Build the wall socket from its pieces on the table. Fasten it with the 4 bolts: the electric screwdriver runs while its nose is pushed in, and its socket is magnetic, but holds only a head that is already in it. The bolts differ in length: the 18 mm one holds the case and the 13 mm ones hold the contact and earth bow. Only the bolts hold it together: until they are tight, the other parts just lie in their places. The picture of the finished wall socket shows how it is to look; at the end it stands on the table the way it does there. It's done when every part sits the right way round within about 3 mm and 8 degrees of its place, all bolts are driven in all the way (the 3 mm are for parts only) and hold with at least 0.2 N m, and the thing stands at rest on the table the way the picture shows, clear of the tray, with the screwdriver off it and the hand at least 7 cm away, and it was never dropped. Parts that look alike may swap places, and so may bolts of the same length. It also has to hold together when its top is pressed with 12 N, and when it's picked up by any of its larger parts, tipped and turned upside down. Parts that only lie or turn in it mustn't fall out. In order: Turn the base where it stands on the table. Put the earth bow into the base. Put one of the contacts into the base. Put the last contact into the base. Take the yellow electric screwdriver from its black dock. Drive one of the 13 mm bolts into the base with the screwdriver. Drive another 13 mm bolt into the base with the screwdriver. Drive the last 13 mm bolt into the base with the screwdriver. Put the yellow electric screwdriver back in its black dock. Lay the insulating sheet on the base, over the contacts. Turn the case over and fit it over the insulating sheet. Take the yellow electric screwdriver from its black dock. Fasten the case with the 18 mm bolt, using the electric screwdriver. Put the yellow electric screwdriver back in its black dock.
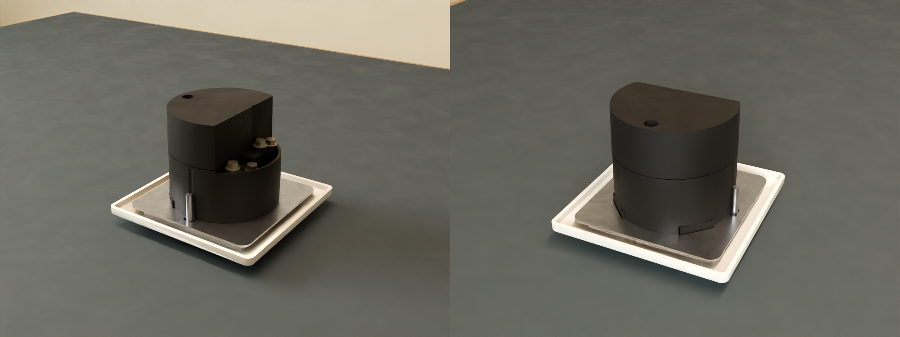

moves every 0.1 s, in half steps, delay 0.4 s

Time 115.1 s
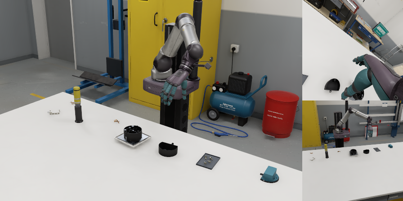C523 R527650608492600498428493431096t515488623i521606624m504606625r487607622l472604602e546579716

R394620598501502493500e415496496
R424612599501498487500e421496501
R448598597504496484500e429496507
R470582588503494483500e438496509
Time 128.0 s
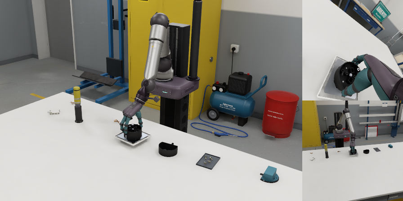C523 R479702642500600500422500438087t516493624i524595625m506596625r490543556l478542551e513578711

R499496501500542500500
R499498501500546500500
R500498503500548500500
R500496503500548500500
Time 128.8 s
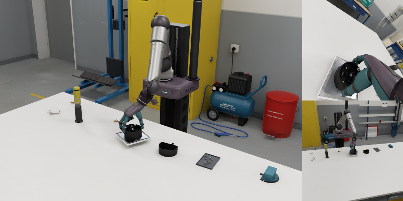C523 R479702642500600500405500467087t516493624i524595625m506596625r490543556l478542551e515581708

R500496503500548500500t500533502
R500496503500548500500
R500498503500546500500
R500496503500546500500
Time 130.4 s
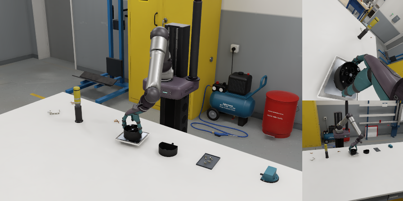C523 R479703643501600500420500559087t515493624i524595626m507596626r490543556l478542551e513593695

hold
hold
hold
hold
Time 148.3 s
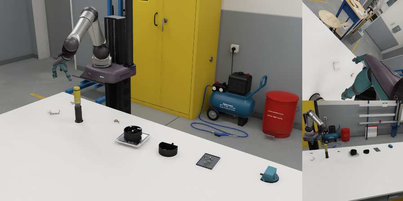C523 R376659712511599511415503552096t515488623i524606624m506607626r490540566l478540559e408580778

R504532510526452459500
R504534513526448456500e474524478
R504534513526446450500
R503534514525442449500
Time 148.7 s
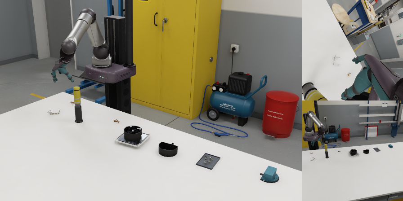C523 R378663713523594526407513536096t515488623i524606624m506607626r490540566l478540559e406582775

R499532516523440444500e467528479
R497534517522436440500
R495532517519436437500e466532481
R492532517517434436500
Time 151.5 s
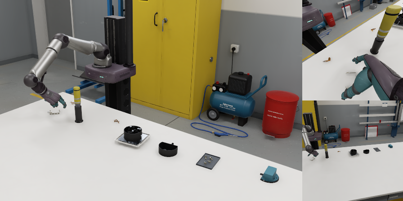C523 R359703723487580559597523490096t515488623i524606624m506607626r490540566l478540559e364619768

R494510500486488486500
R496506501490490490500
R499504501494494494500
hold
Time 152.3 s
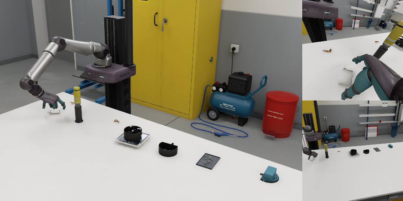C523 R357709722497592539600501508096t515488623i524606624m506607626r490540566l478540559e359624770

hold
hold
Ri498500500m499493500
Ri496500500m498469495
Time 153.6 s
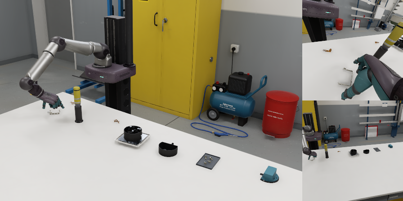C523 R357709722497592538600500508070t515488623i515601625m506544577r490540566l478540559e358624770

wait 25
R501500501t500515502i500491501
Rt500517502i500489501
R501502501i500492500
R500504500t500504500
R500506500t500502500i500504499
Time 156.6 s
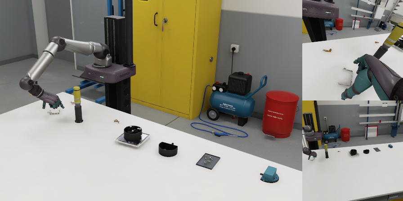C523 R357709722497592538600500508069t515488623i515601625m506543574r490540566l478540559e358624770

R500508500t500514500i500492501m500500498r500500499l501500499
R501510501t501525498i501479500m500500497r500500497l501500497
R501512501t502533494i502468497m500500497
R501514501t500489500i500506499m500500502r500500502l500499502
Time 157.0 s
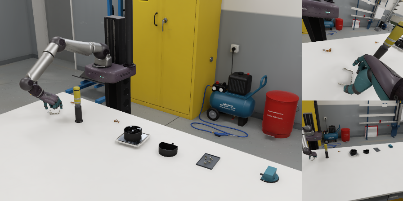C523 R357710722497592538600500508048t515504625i515591626m506543574r490540566l478540559e358624770

R501516501m500500502r500500502l500500502
R500518503m500500502r500500502l500500502
R500518503m500500501r500500501
R499516501
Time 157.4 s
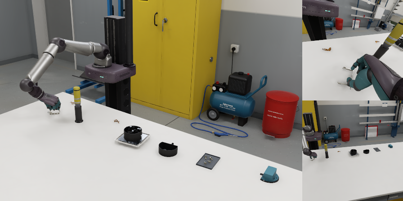C523 R357712722497592538600500508008t516531622i516567625m506543571r490540563l479540557e358625770

R500512500
R500508500
hold
R500502503
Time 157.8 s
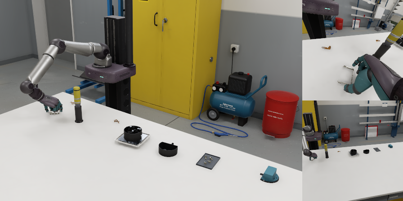C523 R357715722497592538600500508044t515506625i515588626m506543574r490540566l479539559e358627769

hold
hold
hold
hold
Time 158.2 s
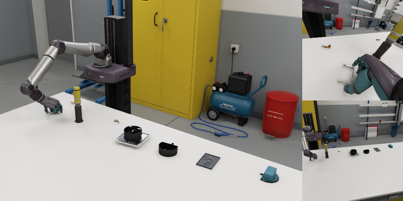C523 R357716721497592538600500508045t515505625i515588626m506543574r490540566l479539559e358629769

hold
R501500504
R501502504
R501504504
R501506504
R501508504
R500498503
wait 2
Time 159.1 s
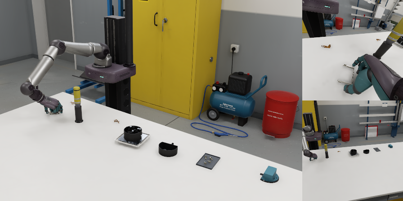C523 R357717722497592538600500508045t515505625i515588626m506543574r490540566l479539559e358629769

hold
hold
hold
hold
Rt500504500i500497500
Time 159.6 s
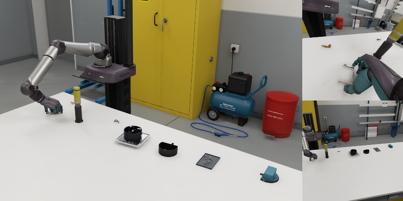C523 R357717722497592538600500508045t515505625i515588626m506543574r490540566l479539559e358629769

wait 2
R501500504t500503500i500497500
Rt500503500
Rt500503500i500497500
Rt500504500i500497500
Ri500496500
Rt500504500i500496500
Ri500499500
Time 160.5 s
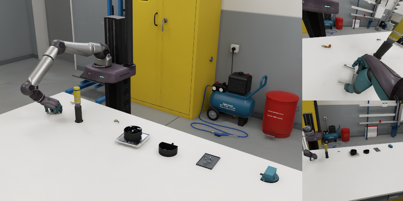C523 R357717722497592538600500508039t515509625i515583626m506543574r490540566l479539559e358629769

Rt500508500i500492499m500500499r500500499
Rt501520498i502481497m500500497r500500497l500500498
Rt502530494i503472493
Rt502530494m500500497r500500497l501500497
Rt502532493i503471492m501500497r500500497
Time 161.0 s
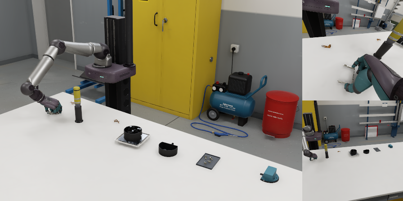C523 R357717722497592538600500508036t515510625i515580626m506543574r490540566l479539559e358628769

Rm501500497l501501498
Rm500500497r500500497l500500498
R501498501m500500497l500500498
R500494500m500500497r500501497l500500498
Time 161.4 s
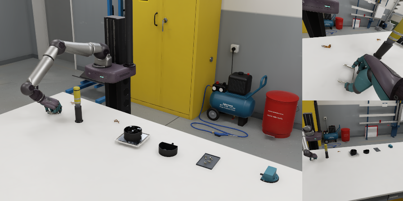C523 R357717722497592538600500508033t516512624i516577625m506543571r490540563l479539557e358628769

R500488500m500500497r500501497l500501498
R499480501m500500497l500501498
R500472503m500501498r500501498
R500470503l500501499
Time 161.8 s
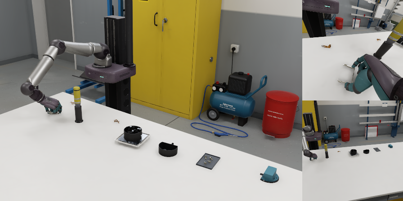C523 R357717722497592538600500508033t515512624i516577626m506543567r490540560l479540554e358628769

R500474503m500501499r500501499l500501499
Rm500501499r500502499
R500492503
hold
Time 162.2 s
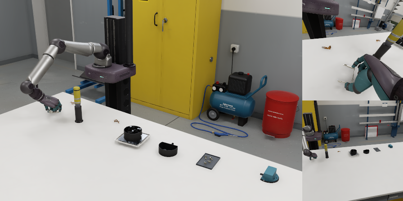C523 R357714722497592538600500508033t515512624i516577626m507544563r490541557l479541552e358627769

hold
hold
hold
hold
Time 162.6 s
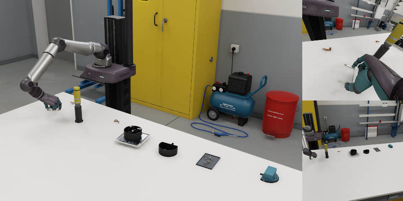C523 R357711722497592538600500508034t515512624i516577626m506545562r490543556l478542551e358625770

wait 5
R501496501
R501490504
R506476508
R510456515
R516436524
R522416532
R526402539
R529394545
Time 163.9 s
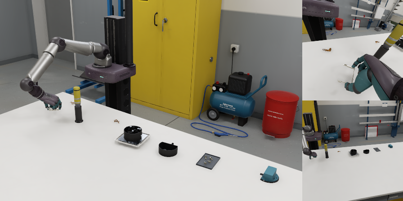C523 R357710722497592538600500508034t515512624i516577626m506545562r490543556l478542551e358624770

R530392546
R532390548
R530396543
R528404541
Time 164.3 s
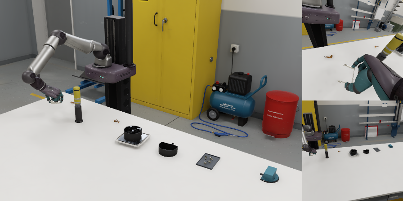C523 R360698726497592538600500508034t515512624i516577626m506545562r490543556l478542551e359613776

R523422534t503531493
R517442525
R512462517
hold
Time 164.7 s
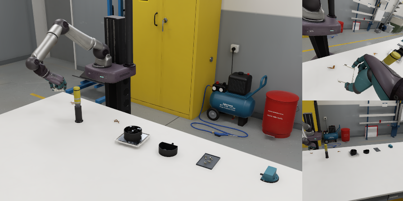C523 R365681733497593538600500508034t515512624i516577626m506545562r490543556l478542551e363598785

hold
hold
hold
hold
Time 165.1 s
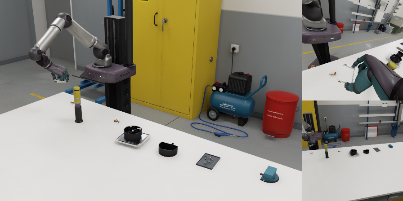C523 R368671737497592538600500508034t516512624i516577626m506545562r490543556l478542551e366590790

hold
B499502500
B497508500
B494518500
B491528500
R506498500 B488537499
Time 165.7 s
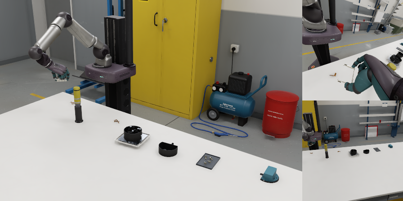C523 R369669738497592538600500508034t516512624i516577626m506545562r490543556l478542551e366590790

B486545499
B483552499
B481557500
B479562500
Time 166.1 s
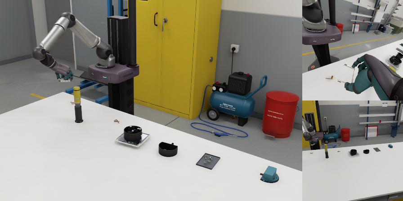C523 R376669736497592538600500508034t516512624i516577626m506545562r490543556l478542551e373590788

B478566499
B478569499
B478569499
B478568499
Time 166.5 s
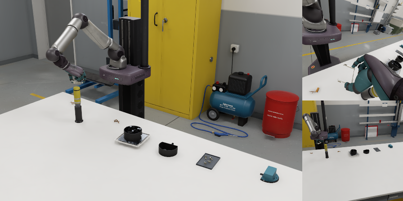C523 R398669728497592538600500508034t516512624i516577626m506545562r490543556l478542551e393590782

Rt502531493 B478566499
B479563500
B481558500
B483552499
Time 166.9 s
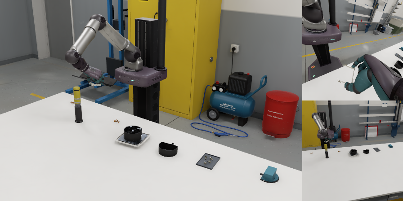C523 R423669720497592538600500508034t516512624i516577626m506545562r490543556l478542551e421590773

B485545499
B488537500
B491529500
B494519500
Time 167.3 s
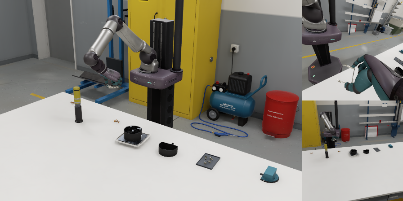C523 R452669711497592538600500507034t516512624i516577626m506545562r490543556l478542551e447590764

B496510500
hold
hold
hold
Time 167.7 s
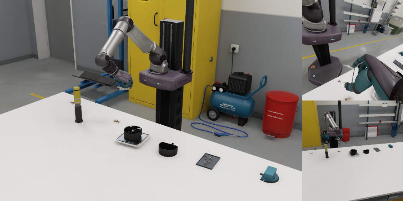C523 R466669706497592538600500507034t516512624i516577626m506545562r490543556l478542551e463590759

hold
hold
hold
hold
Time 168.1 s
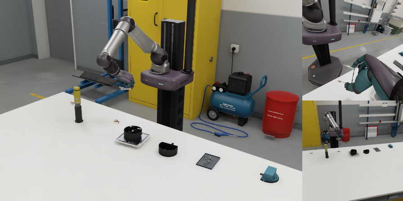C523 R467669706497592538600500507034t516512624i516577626m506545562r490543556l478542551e466590758

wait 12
R499500501503502503500
R499502501506504508500
R497504500512508517500
R497506497516510524500
R494508497521514531500
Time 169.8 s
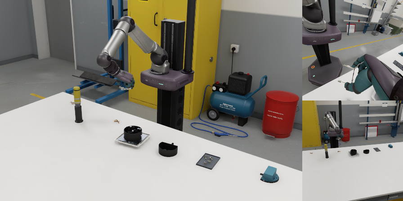C523 R468669706497592538600500507034t516512624i516577626m506545562r490543556l478542551e466590758

R493508496522516535500
R491510495524516539500
R493510493522516541500
R494512492521516542500t501531493
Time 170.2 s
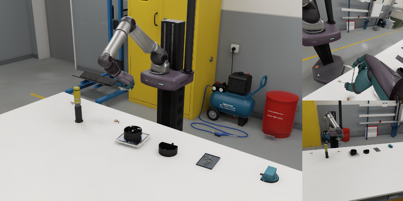C523 R467670705491589545600508503034t516512624i516577626m506545562r490543556l478542551e467590756

R494510492519518543500
R493510490517518543500
R493512487515518545500
R493512487512516545500
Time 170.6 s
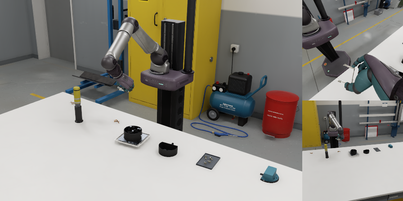C523 R465672705478579557596529497034t516512624i516577626m506545562r490543556l478542551e471590751

R494512486511516546500t503531493
R494510486508516546500
R494510483507516548500
R495510482504516548500
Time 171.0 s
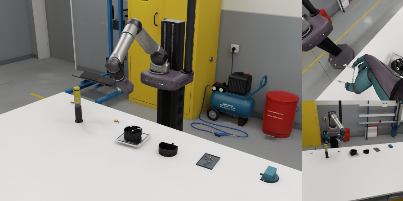C523 R463673703466566568585552492034t515512624i516577626m506545562r490543556l478542551e476591746

R495512482504516548500
R497512480501516548500
R495512479498514548500
R498510476495514548500
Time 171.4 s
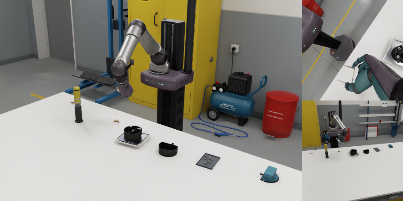C523 R462675701458552574568573488034t515512624i516577626m506545562r490543556l478542551e482592741

R498510476493512548500
R499510475491512547500
R499510472488512547500
R499510469487510546500
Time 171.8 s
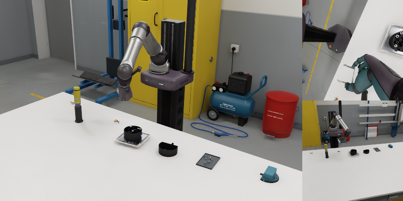C523 R461676697452539579544588484034t515512624i516577626m506545562r490543556l478542551e488594737

R499508469486510547500
R501508467483508547500
R502508466481508546500
R505508463477506544500
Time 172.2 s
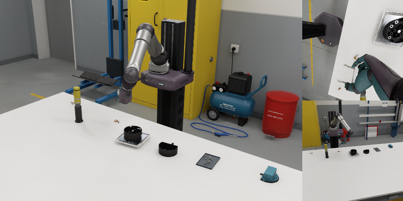C523 R461678693449529581518596477034t515512624i516577626m506545562r490543556l478542551e494595733

R506508462476506543500
R508508460473504543500
R507508457473504543500
R509508456471502542500
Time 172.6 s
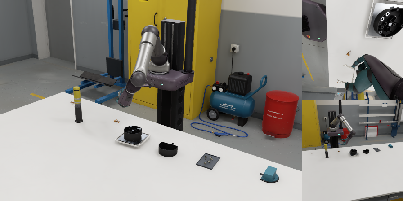C523 R461679687447523581492594468034t515512624i516577626m506545562r490543556l478542551e501598729

R512508453470500540500
R514508453467498538500
R516508452465498536500t503531494
R517506450464496535500
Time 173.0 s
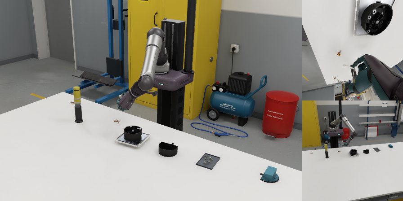C523 R462681681444522580471586457034t515512624i516577626m506545562r490543556l478542551e509600726

R520508450463494533500
R524506449461492532500
R527506448461492529500
R528506447461490529500
